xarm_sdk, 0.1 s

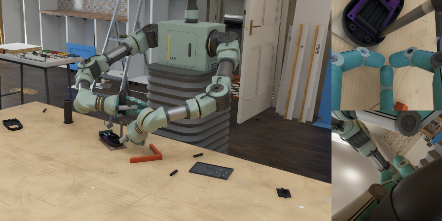R 435 31 172, -50 87 -5, -86 -50 -6, 26, tips 0 27 134, 13 12 155, -15 8 155. L 477 9 43, -36 -72 -59, -50 -39 78, 8, tips 0 12 133, 10 -6 133, -10 -6 133. Base. Camera 1780 1125 689, -78 -56 -29, -59 81 3
right.set_servo_cartesian([434.9, 31.4, 172.0, -126.8, 85.3, -7.0])
right.set_gripper_position(153)
right.move_thumb(0.0, 27.5, 134.2)
right.move_index(12.8, 11.7, 155.3)
right.move_middle(-15.4, 8.5, 155.0)
left.set_servo_cartesian([477.4, 9.3, 43.4, 127.4, -12.5, -35.8])
left.set_gripper_position(46)
left.move_thumb(0.0, 12.1, 132.7)
left.move_index(10.1, -6.0, 133.0)
left.move_middle(-10.2, -6.0, 132.6)
base.move(0.0, 0.0, 0.0)

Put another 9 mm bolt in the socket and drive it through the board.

right.set_servo_cartesian([414.6, 14.5, 166.0, -89.9, 77.1, 30.1])
right.set_gripper_position(168)
right.move_thumb(2.0, 35.9, 126.7)
right.move_index(14.8, 5.7, 155.3)
right.move_middle(-13.2, 6.3, 154.1)
left.set_servo_cartesian([478.0, 9.4, 43.1, 127.4, -12.5, -35.8])
left.set_gripper_position(45)
left.move_index(10.5, -6.0, 133.1)
left.move_middle(-10.3, -6.2, 132.6)
base.move(0.0, 0.1, 0.0)
